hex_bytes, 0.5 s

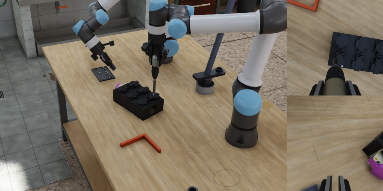R -156 1094 1941, 64 74 -21, 2 -29 -96, 10. L 71 894 1639, 0 100 -1, -79 0 62, 34. Camera 1946, 1 55 83, 100 -2 0

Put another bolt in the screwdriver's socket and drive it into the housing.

6686946C8A2447B5FDE1F80F7D984B8008007FFB7B
